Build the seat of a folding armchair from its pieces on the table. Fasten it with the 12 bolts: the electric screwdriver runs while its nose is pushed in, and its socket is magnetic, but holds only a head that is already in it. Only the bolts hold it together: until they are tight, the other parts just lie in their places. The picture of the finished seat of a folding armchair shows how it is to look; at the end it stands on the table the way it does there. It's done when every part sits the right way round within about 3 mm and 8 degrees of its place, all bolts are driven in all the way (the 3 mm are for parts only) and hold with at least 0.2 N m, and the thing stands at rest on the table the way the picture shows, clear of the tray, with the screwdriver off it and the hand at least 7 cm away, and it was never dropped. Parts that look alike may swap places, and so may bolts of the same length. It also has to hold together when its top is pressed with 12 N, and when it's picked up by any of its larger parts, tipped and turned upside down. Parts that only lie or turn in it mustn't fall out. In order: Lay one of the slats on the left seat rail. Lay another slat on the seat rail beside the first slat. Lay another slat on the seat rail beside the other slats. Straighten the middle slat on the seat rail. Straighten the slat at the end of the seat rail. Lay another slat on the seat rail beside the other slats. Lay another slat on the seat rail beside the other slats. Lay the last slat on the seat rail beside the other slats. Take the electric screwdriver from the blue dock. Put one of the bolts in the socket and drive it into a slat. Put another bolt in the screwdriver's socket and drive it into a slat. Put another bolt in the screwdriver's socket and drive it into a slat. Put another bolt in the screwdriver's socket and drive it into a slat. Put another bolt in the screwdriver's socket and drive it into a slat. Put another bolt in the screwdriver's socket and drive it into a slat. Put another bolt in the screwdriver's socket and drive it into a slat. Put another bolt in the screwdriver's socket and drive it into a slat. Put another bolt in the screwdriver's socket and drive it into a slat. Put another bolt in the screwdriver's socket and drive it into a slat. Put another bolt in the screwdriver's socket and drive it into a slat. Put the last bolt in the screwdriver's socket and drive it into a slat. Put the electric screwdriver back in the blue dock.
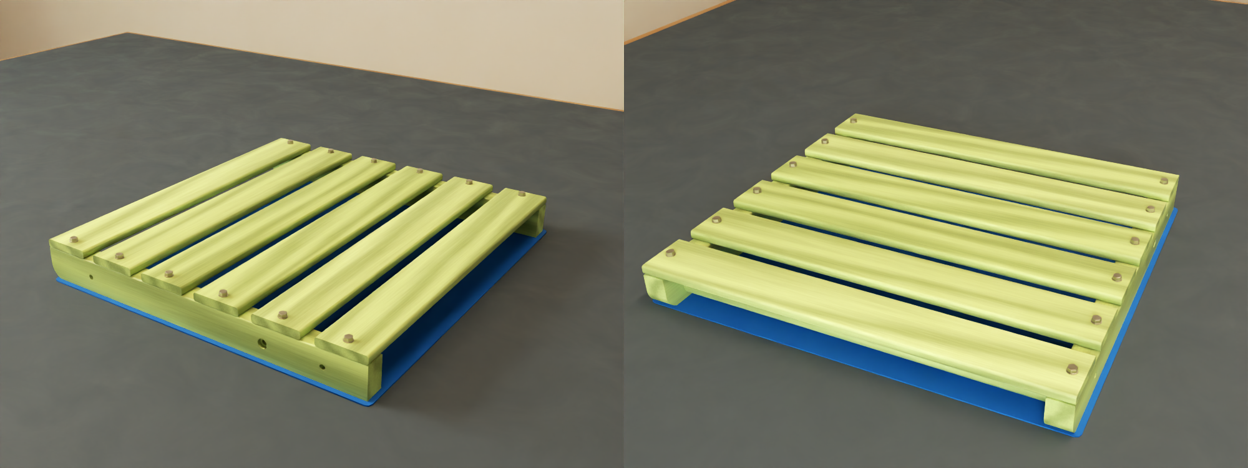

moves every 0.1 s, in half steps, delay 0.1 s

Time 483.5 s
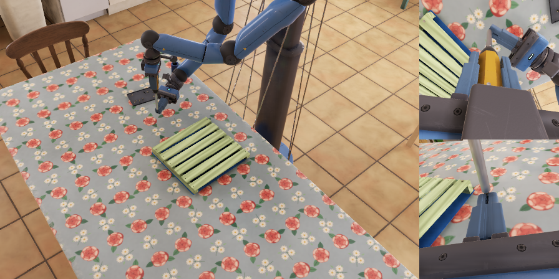C547 R447829597461518410408500540002e519760670 L447791596500600500505500600029e525739588

L499500502500464500500
L498500499500464500500
L500500497500464500500
L501500498499464502500
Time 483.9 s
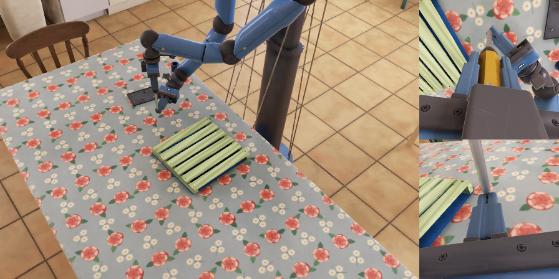C547 R447829597461518410408500540001e519760670 L446791596501600500477500597029e525739588

L502500501499464502500
L502500501500464500500
L502500501500466500500
L500500500502464501500
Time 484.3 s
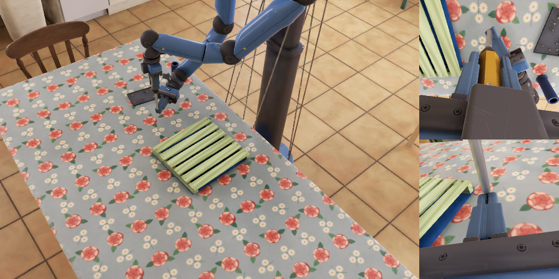C547 R447829597461518410408500540002e519760670 L446791596501600500451500587029e525739588

L500500500502464501500
L500500500500464500500
L500498500500464500500
L500498500499466502500
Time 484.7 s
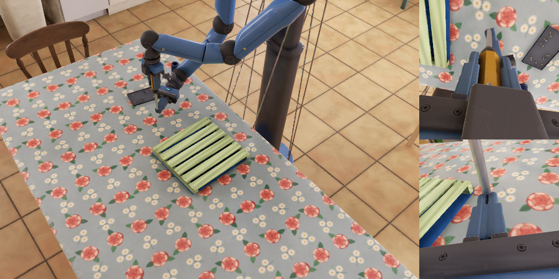C547 R447829597461518410408500540002e519760670 L446791596501600500431500573029e525739588

L500498500499478502500
hold
L500498500502498501500
hold
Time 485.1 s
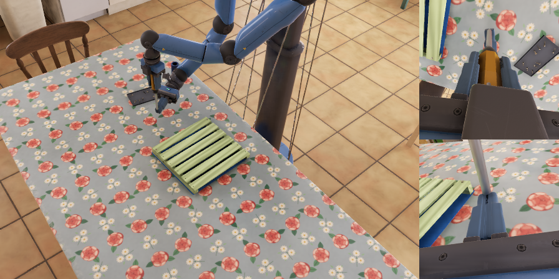C547 R447829597461518410408500540001e519760670 L446791596501600500422500562029e525739588

hold
hold
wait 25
R500500500500500500515
R500500500500500500508
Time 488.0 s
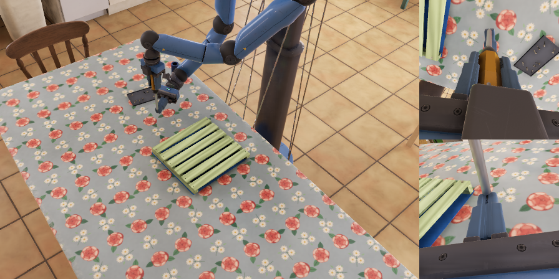C547 R447829597461518410408500540001e519760670 L446791596501600500422500562029e525739588

hold
hold
hold
hold
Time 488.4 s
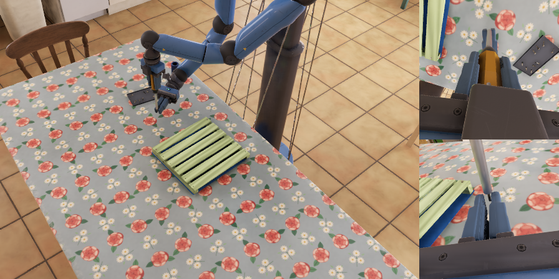C547 R447829597461518410408500540009e519760670 L446791596500600501422500562029e526740588

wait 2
R504502508
R509510524500500503500
R502512531506492512500 L504498488
R482506524515478524500 L508502469
